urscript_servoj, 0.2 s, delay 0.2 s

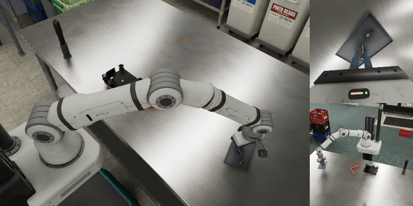R joints 44 64 59 11 60 -113, 587 -458 18, 8 15 -98, -89 46 0, 14. Torso joints 460. Base. Camera -43 -594 923, 47 46 -75, 70 -72 -1
servoj([0.7672, 1.1247, 1.0263, 0.1914, 1.0483, -1.9642])
rq_move(223)
set_torso([0.460])
set_base([0.000, 0.000, 0.0000])

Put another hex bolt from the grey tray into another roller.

servoj([0.7671, 1.1257, 1.0251, 0.1912, 1.0486, -1.9640])
rq_move(255)
set_base([0.000, 0.000, 0.0004])
